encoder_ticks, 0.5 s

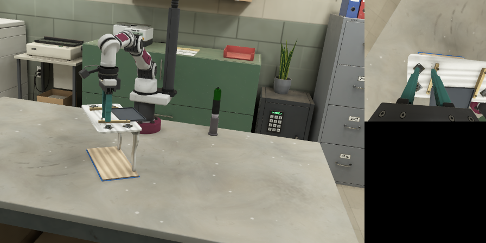R joints -1 54 37 -35 109 -159, 540 11 226, 0 -1 -100, -81 -58 1, 31. Camera 1778 473 669, -94 -15 -32, -19 98 9
2034,2663,2466,1651,3284,236,31

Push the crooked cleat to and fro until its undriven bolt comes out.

2034,2664,2463,1649,3287,231,80
